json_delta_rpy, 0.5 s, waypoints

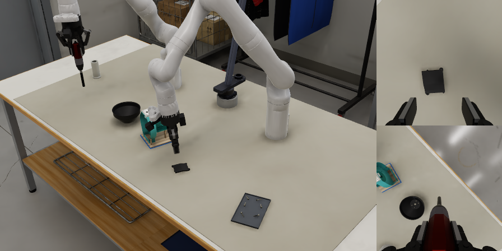R 599 -260 403, -1 0 -100, 71 -70 0, 30. L 501 177 105, -4 10 -99, -59 -81 -6, 61. Camera 1416 1238 1095, -57 -61 -54, -71 70 -4

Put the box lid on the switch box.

{"right": {"position": {"x": 0.0, "y": 0.1, "z": 1.0}, "grip": 0.23}, "left": {"position": {"x": 7.9, "y": 18.5, "z": -34.3}, "rotation": {"roll": -2.6, "pitch": 2.1, "yaw": 5.8}}}
